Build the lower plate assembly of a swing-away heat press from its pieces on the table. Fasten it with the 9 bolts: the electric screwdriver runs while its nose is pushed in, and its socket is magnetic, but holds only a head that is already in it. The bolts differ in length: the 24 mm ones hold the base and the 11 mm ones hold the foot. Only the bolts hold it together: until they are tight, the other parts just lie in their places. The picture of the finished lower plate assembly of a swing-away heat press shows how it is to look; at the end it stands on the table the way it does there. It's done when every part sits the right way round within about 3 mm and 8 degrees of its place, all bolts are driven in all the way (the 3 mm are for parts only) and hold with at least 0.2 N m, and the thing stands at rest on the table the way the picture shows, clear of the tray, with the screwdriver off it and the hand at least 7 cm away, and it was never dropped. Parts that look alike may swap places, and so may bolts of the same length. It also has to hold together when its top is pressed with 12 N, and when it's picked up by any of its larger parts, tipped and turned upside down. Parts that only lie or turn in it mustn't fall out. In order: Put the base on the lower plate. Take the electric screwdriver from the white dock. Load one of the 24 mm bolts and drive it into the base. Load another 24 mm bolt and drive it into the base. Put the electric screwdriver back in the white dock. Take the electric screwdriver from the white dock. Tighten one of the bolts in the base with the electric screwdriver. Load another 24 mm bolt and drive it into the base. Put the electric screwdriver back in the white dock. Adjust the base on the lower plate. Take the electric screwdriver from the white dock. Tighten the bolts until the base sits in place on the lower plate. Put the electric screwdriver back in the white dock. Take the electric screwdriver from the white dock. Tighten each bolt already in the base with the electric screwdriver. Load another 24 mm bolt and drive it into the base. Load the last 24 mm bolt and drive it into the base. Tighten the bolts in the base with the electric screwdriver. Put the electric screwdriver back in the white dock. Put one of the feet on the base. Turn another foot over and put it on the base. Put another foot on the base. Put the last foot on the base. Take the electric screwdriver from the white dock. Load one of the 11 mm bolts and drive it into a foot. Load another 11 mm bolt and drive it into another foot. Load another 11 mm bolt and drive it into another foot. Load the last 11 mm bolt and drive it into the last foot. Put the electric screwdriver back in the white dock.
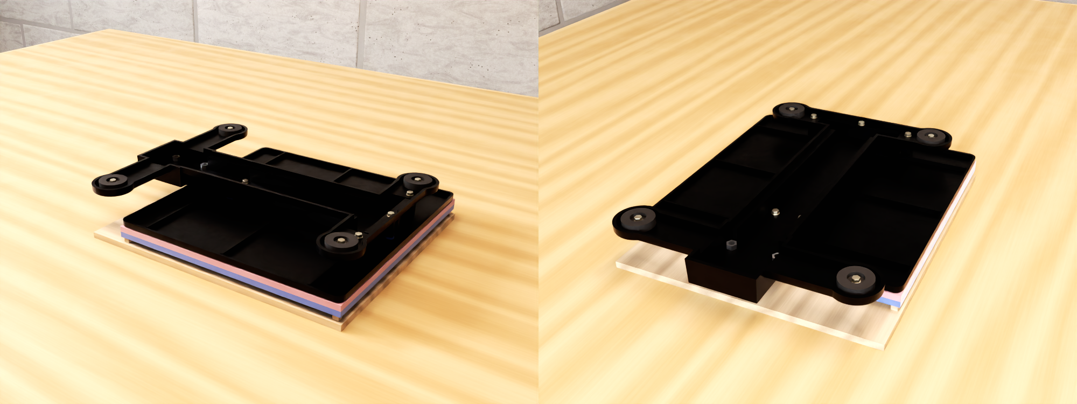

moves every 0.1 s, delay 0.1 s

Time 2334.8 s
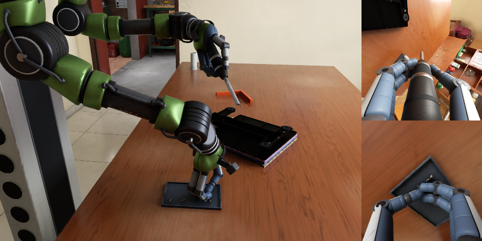C525 R512627407495600494435492425000t500496627i512505629m488504630e427530397 L525558459536567435548427451020t500521645i512483646m488485645e410526505

R500497500i500499500m500499500
R500495500
R500493500t500501500m500498499
R499491499t500502499i500498499
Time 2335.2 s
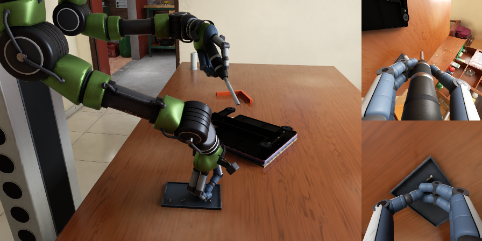C525 R512626407495600494435492425000t500496628i512504630m488505630e427530397 L525558459536567435548427451020t500521645i512483646m488485645e410526505

R499489500m500497499
R499487500
R499486500t500501500i500499499m500498499
R499488500
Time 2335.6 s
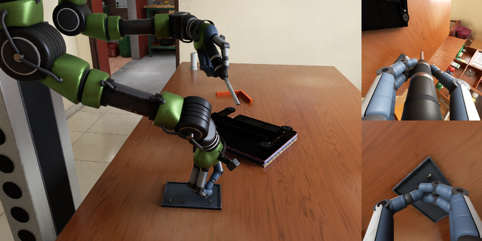C525 R512623407495600494435492425000t500496627i512504630m488504630e425530397 L525558459536567435547427451020t500521645i512483646m488485645e410526505

R498492500 Lm500523489
hold
hold
hold
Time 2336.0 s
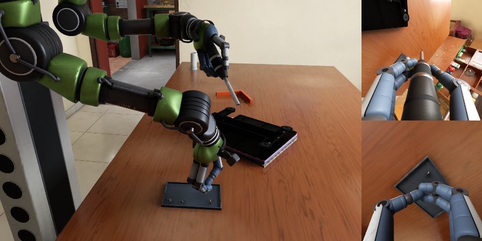C525 R512621407495600494435492425000t500496628i512504630m488504630e424530397 L525558459536567435548427451020t500521645i512483646m488485645e410526505

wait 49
R500497500
R500494500500499500500
R501490501500496499500
R502486503500492497500
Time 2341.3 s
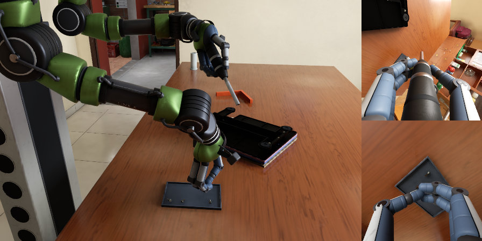C525 R512619407495600494436492424000t500496628i512504630m488504630e424530397 L525558459536567435548427451020t500521645i512483646m488485645e410526505

R504483505500486494500
R506481506501480491500
R508481508501473488500
R511482509502468485500
